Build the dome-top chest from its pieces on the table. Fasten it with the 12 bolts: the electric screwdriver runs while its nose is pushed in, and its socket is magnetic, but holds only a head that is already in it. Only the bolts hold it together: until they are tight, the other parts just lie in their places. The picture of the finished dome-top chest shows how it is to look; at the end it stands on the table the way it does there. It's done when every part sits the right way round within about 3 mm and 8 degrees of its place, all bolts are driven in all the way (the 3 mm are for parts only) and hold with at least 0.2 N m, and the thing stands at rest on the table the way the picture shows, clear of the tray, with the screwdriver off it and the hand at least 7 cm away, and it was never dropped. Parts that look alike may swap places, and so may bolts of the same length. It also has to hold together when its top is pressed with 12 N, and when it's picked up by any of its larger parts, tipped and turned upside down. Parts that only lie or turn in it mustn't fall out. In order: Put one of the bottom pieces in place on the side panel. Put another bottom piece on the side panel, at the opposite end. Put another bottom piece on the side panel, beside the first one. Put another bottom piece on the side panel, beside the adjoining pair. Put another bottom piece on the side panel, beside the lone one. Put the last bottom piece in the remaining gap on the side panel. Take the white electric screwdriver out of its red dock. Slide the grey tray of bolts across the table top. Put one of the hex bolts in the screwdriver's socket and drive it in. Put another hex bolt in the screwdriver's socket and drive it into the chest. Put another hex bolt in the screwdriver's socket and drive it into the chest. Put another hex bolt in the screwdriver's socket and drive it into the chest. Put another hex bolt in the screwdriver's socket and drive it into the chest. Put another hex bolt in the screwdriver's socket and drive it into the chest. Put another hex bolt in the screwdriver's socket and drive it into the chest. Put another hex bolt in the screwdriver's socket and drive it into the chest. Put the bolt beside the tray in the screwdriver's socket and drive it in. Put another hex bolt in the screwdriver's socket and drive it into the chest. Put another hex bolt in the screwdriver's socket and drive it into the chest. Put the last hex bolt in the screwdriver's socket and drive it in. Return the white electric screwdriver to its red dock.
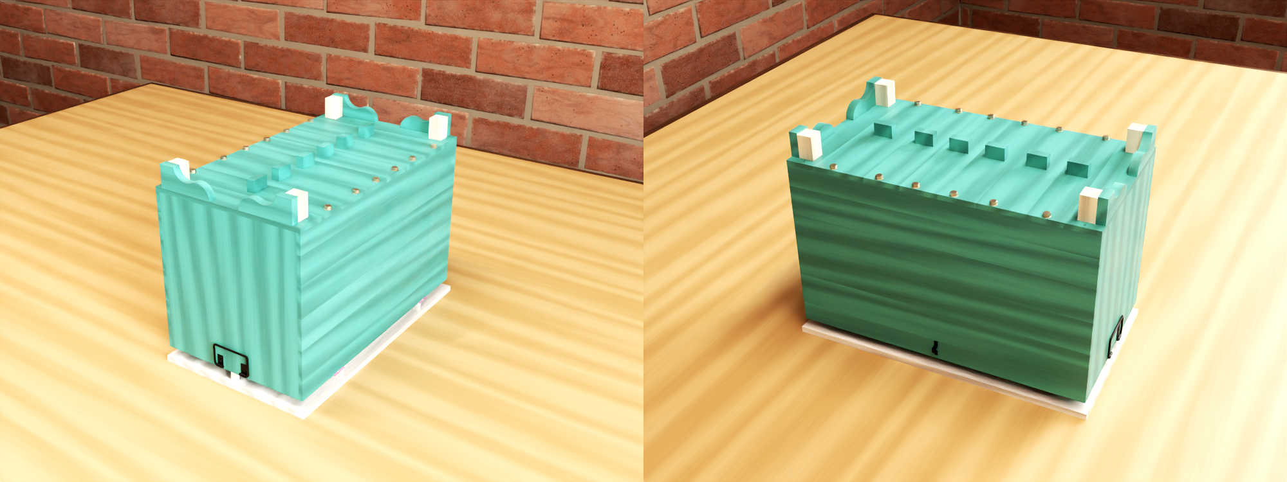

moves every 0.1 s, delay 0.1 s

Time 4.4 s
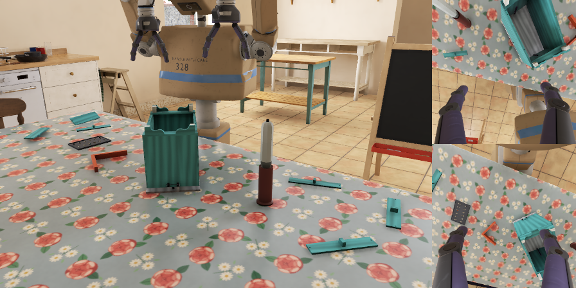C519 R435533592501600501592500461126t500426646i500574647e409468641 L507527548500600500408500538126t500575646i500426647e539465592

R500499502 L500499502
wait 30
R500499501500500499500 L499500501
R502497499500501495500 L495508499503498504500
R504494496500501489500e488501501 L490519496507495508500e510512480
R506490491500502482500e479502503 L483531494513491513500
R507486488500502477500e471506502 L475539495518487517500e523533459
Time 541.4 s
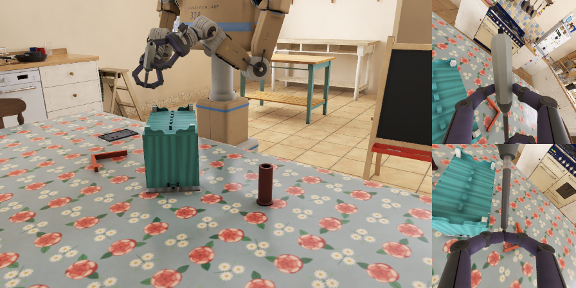C519 R434557568483569430405469492000t500493629i500506630e433541669 L446531541427539444436432536023t500520645i500480646e536545598

L500500504
L499500504
L499500504
Rt500503499 L500500504
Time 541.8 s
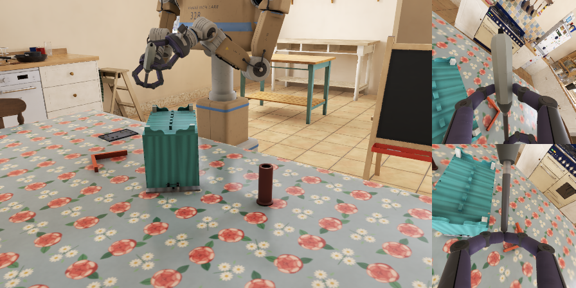C519 R434557568483569430405469492000t500493629i500506630e433541669 L445532542427539444436432536023t500520645i500480646e536545599

L500500504
R501497501
R501498501i500492494 Lt500475489
hold
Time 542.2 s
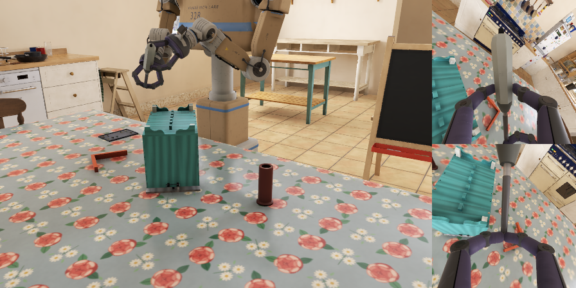C519 R434557568483570430405469492000t500493630i500506630e433542669 L445532542427539444436432536023t500520645i500480646e536545599

hold
L501499502i500539477
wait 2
Le493499517
hold
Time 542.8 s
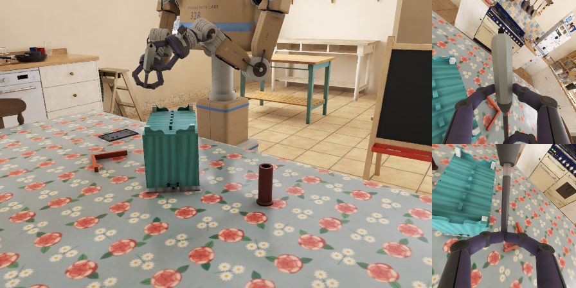C519 R434557568483570430405469492000t500493630i500506630e433542669 L445532542427539444436433536023t500520645i500480646e536545600

hold
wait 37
Rt500502499i500495497
Rt500501500i500499500
Rt500498500i500502500
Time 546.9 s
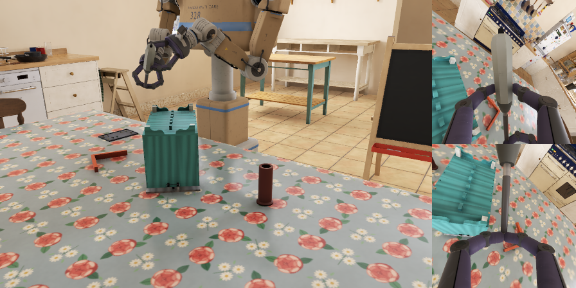C519 R434557568483570430405469492000t500493630i500506630e434541669 L445532542427539444436432536023t500520645i500480646e534545604

Rt500496500i500504500
Rt500494500i500507500
Rt500493500i500506500
Rt500494500 Li500540477
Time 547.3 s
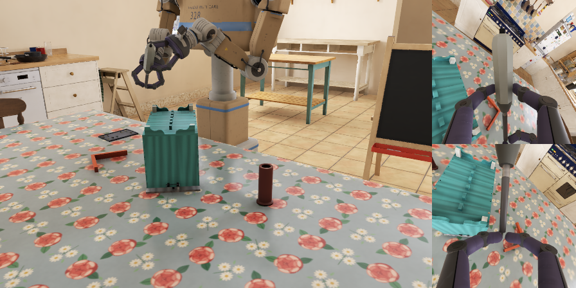C519 R434557568483569430405469492008t500487630i500512631e434541669 L445533542427539444436433536023t500520645i500480646e534545604

Rt500498500
R500501504501500500500t500501500 L501496500
R497506510502500500500 L503493497
R492511520504500499500 L503491495498500500500
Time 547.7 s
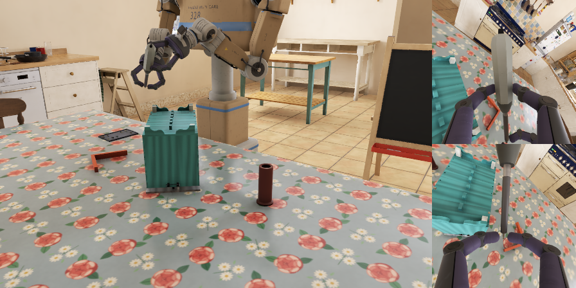C519 R433558569483570431405469492011t500486630i500513630e434542670 L445532542427539444436432536023t500520645i500481646e534545603

R485514530507500499500 L503493496495502499500
R478514538509499498500 L502494497491504499500
R473511542511499498500 L501496499489506498500
R470509543513499498500 L501497501488506498500
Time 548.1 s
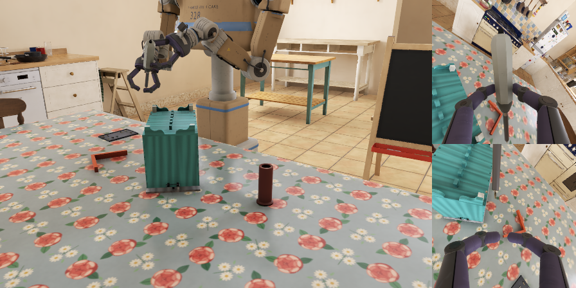C519 R426564581485577438405472488011t500486630i500513630e436545677 L446530540426536443436437544023t500520645i500481646e536545602

R468506541514499498500 L500498501487506498500
R467506540514499497500 L499498500487505498500
R466508540515499497500 L499499500487505498500
R467510538516499498500 L499498501488505498500
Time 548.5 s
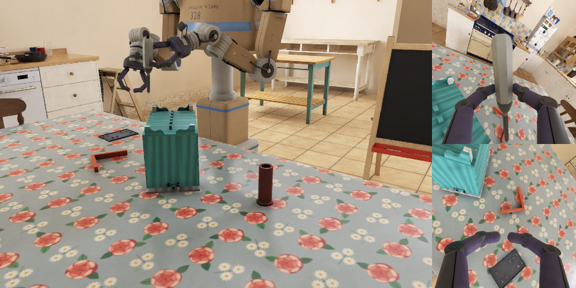C519 R413567598489587453404478482011t500486630i500513630e443546680 L445530539423528443438449559023t500520645i500481646e542547600

R466514538516498498500 L500498501487505498500
R466518536516498497500 L499498501487505498500
R469524532515499497500 L499499501487504497500
R472530527515499497500 L500499500487504498500
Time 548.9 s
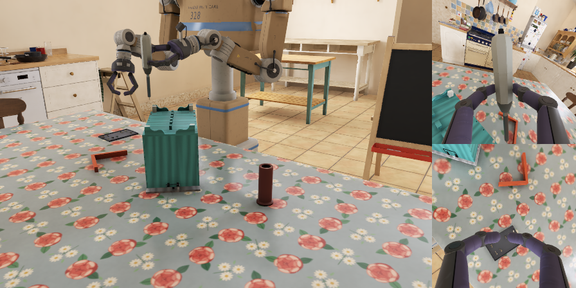C519 R398576615494596474404487475011t500486630i500513630e438545679 L445530539419521444441464572023t500520645i500481646e548547596

R475536523513499497500 L500499501486504498500
R481539518511499498500 L500499501487503498500
R486544515509499499500 L500499501487503498500
R490546513508499499500 L500500501487503498500
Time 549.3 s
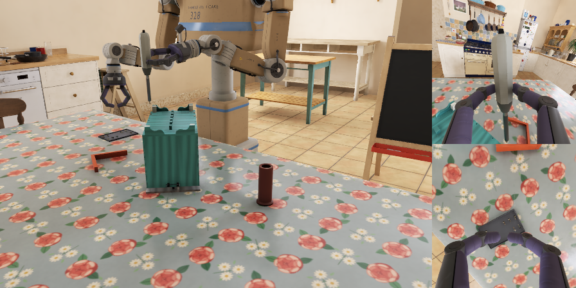C519 R389592623498600491404496471011t500486630i500513630e433545678 L444530539417513445444481580023t500520645i500481646e551547594

R493549510506499499500 L500501501487503498500
R496547507505499499500 L500502501488502498500
R498542503503500500500 L500505501490502498500
R499534501502500501500 L501507501493501499500e505499494
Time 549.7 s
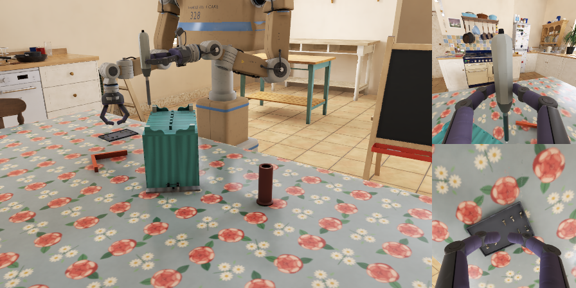C519 R386612626501600499405500470011t500486630i500513630e431543676 L444532539416507446446497584023t500520645i500481646e554547593

R500524500 L501507501
R500515500 L501506501
L501503501
R500500501499500500500
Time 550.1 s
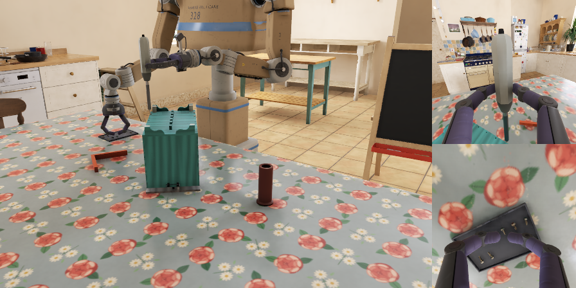C519 R386620626500600500405500470011t500486630i500513630e430542674 L444535539416505446446499584023t500520645i500481646e555547592

R501499501
hold
hold
hold
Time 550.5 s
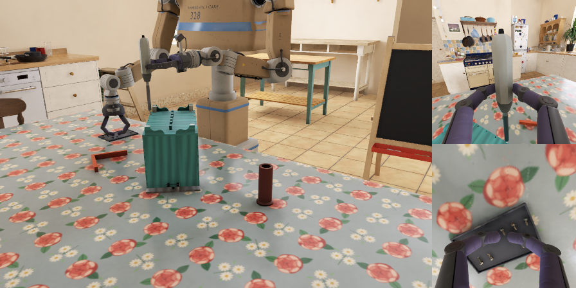C519 R386620626500600499405500470011t500486630i500513630e430542674 L444535539416506446446499584023t500520645i500481646e555547592

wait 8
L501499500
L500502499
L499504498
L500505499
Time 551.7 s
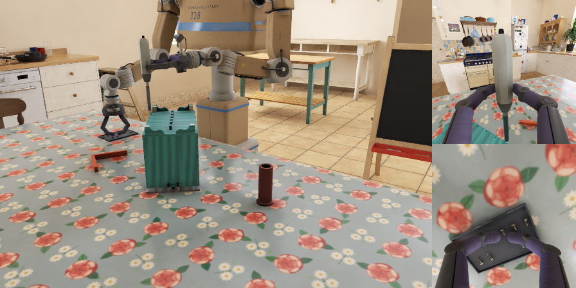C519 R386620626500600499405500470011t500486630i500513630e430542674 L443536539416506446446499584023t500520645i500481646e555547592

L501503500
L501501501
L501500501
hold
